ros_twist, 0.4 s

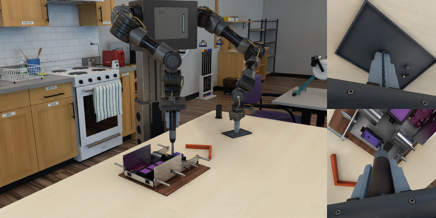R 531 -245 182, 0 -1 -100, -34 -94 1, 30. L 383 278 15, 0 0 -100, 41 -91 0, 2. Base. Camera 1646 -928 602, -84 48 -26, 50 87 -2

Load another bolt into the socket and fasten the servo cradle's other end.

right_twist: {linear: {x: 0.003, y: -0.005, z: 0.000}, angular: {x: 0.00, y: 0.00, z: 0.00}}
right_gripper: {position: 0.000}
left_twist: {linear: {x: 0.000, y: 0.000, z: 0.000}, angular: {x: 0.00, y: 0.00, z: 0.00}}
left_gripper: {position: 0.000}
cmd_vel: {linear: {x: 0.000, y: 0.000}, angular: {z: 0.000}}
